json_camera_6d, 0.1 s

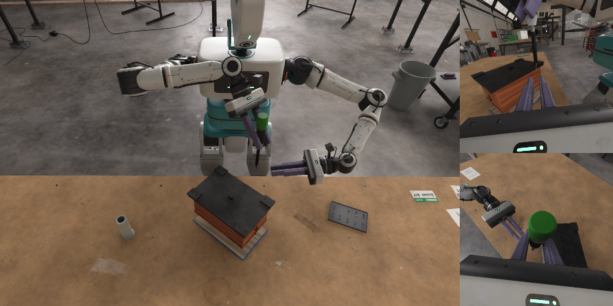R 108 -34 939, 40 89 21, -77 45 -46, 30. L 163 64 1055, -99 11 9, -2 -75 66, 15. Base. Camera 1767, 2 -69 -72
{"right": {"position": [0.108, -0.034, 0.939], "rotation": [0.501, -0.024, -0.865, -0.766, 0.453, -0.456], "gripper": 0.030}, "left": {"position": [0.163, 0.064, 1.055], "rotation": [-0.137, -0.649, -0.749, -0.024, -0.753, 0.657], "gripper": 0.015}, "base": [0.000, 0.000, 0.000]}

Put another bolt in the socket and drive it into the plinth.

{"right": {"position": [0.066, -0.036, 0.928], "rotation": [0.454, 0.002, -0.891, -0.814, 0.408, -0.413], "gripper": 0.000}, "left": {"position": [0.199, 0.084, 1.063], "rotation": [-0.288, -0.520, -0.804, -0.082, -0.823, 0.562], "gripper": 0.015}, "base": [0.000, 0.000, 0.000]}
